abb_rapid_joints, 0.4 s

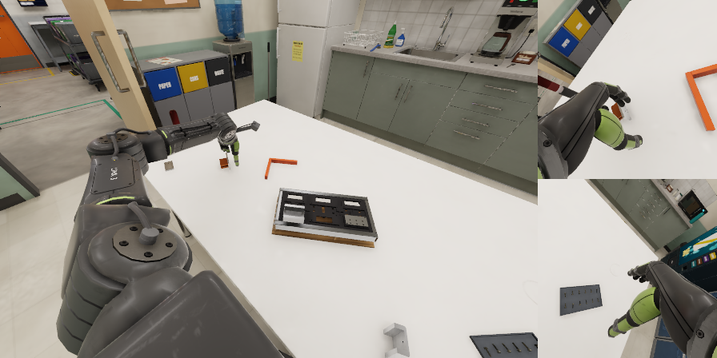R joints 83 73 -64 111 78 -76 28, 484 -326 263, 1 0 -100, 98 18 1, 96, tips 15 -12 123, 21 106 124, 4 106 125, -13 107 122, -28 104 102. L joints 52 80 -60 77 55 -59 65, 469 642 87, 4 -4 -100, -55 -84 1, 66, tips 15 -6 125, 23 -87 125, 6 -87 125, -10 -40 66, -21 -39 59. Torso joints 369. Base. Head 45 42. Camera 80 60 584, 52 53 -67, 71 -71 0
T_ROB_R: MoveAbsJ [82.9,72.5,-63.9,110.8,77.7,-76.0,27.8], vmax, fine, tool0;
T_ROB_R: g_MoveTo 96.0;
T_ROB_R: Set_thumb [15.1,-12.0,123.1];
T_ROB_R: Set_index [21.1,105.7,124.2];
T_ROB_R: Set_middle [4.0,106.2,125.3];
T_ROB_R: Set_ring [-12.5,106.7,121.6];
T_ROB_R: Set_little [-28.1,104.4,102.2];
T_ROB_L: MoveAbsJ [52.2,79.8,-60.3,76.7,54.8,-58.8,64.6], vmax, fine, tool0;
T_ROB_L: g_MoveTo 65.9;
T_ROB_L: Set_thumb [15.1,-6.3,124.5];
T_ROB_L: Set_index [23.4,-87.1,125.4];
T_ROB_L: Set_middle [6.4,-87.3,125.3];
T_ROB_L: Set_ring [-9.9,-40.1,65.9];
T_ROB_L: Set_little [-21.1,-38.8,59.5];
Set_torso [368.8];
Set_base [0.0,0.0,0.0];
Set_head [45.1,42.0];

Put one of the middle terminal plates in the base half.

T_ROB_R: MoveAbsJ [83.5,72.3,-63.6,110.5,78.1,-76.7,27.7], vmax, fine, tool0;
T_ROB_R: Set_thumb [14.9,-11.9,123.1];
T_ROB_R: Set_middle [3.9,106.2,125.3];
T_ROB_R: Set_ring [-12.6,106.7,121.6];
T_ROB_R: Set_little [-28.2,104.3,102.2];
T_ROB_L: MoveAbsJ [59.1,76.6,-68.4,57.4,61.9,-51.1,52.8], vmax, fine, tool0;
T_ROB_L: g_MoveTo 66.0;
T_ROB_L: Set_thumb [15.2,-6.1,124.5];
T_ROB_L: Set_index [23.4,-87.3,125.4];
T_ROB_L: Set_middle [6.3,-87.1,125.3];
T_ROB_L: Set_ring [-9.9,-40.1,66.0];
T_ROB_L: Set_little [-21.3,-38.9,59.8];
Set_torso [364.3];
Set_base [0.1,-0.1,0.0];
Set_head [45.0,42.0];
